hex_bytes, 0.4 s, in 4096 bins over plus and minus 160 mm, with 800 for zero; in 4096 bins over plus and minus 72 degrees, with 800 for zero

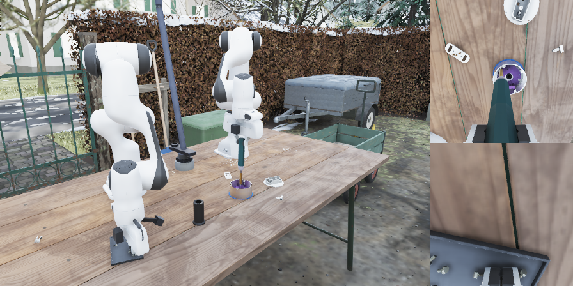R -263 609 830, 0 100 0, 56 0 -83, 2. L 114 394 1274, 0 100 0, 67 0 -74, 28. Camera 1387, 0 30 95, 100 0 0

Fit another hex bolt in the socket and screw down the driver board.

8618246A17FB8207ABFFF80E80C81E800800800FF4
